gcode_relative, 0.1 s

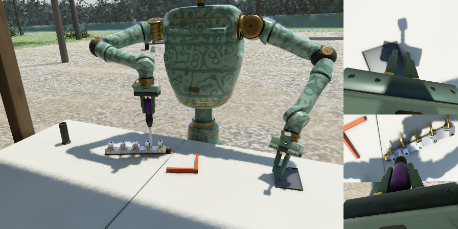R 340 -145 220, 1 0 -100, 21 -98 0, 33. L 361 419 50, 42 -19 -89, -37 -93 2, 15. Base. Camera 1300 437 618, -84 -41 -35, -42 91 -4

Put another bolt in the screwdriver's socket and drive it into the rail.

T1 G91 G1 X0.0 Y0.0 Z0.0 A0.0 B0.0 C0.0 S0.0
T2 G91 G1 X-0.5 Y1.9 Z-5.7 A0.4 B0.3 C0.4 S14.8
